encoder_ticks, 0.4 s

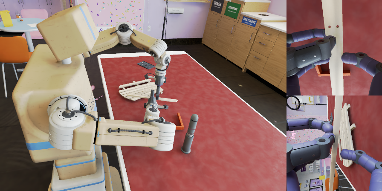R joints 82 8 -120 87 21 -10 -98, 447 153 128, 32 92 -21, -7 -20 -98, 19, tips 0 -18 130, 0 17 131. L joints 115 7 -123 68 -62 40 41, 475 137 129, -8 -16 -98, 39 91 -18, 18, tips 0 20 130, 0 -15 131. Torso joints 418. Base. Camera 112 -711 758, 26 79 -56, 96 -27 6
2978,2140,688,3037,2283,1936,936,19,0,-18,130,0,17,131,3353,2131,647,2816,1337,2502,2511,18,0,20,130,0,-15,131,418,0,0,2048

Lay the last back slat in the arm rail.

2990,2187,680,3102,2292,1923,917,18,0,-18,130,0,16,131,3354,2131,647,2816,1337,2502,2511,3,0,12,126,0,-2,124,418,0,0,2048
